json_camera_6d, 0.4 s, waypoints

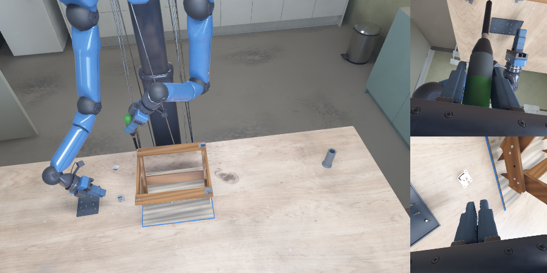R -450 247 1387, 66 42 62, 75 -40 -52, 8. L -312 -43 1308, -63 54 56, 5 75 -66, 38. Base. Camera 2051, -3 -67 -74
{"right": {"position": [-0.450, 0.247, 1.387], "rotation": [-0.032, -0.813, 0.582, 0.752, -0.403, -0.522], "gripper": 0.008}, "left": {"position": [-0.312, -0.043, 1.308], "rotation": [0.779, 0.386, 0.495, 0.051, 0.747, -0.663], "gripper": 0.038}, "base": [0.000, 0.000, 0.000]}

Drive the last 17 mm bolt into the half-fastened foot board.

{"right": {"position": [-0.470, 0.254, 1.410], "rotation": [-0.459, -0.501, 0.734, 0.706, -0.707, -0.040], "gripper": 0.009}, "left": {"position": [-0.312, -0.045, 1.308], "rotation": [0.778, 0.387, 0.494, 0.051, 0.746, -0.664], "gripper": 0.029}, "base": [0.000, 0.000, 0.000]}
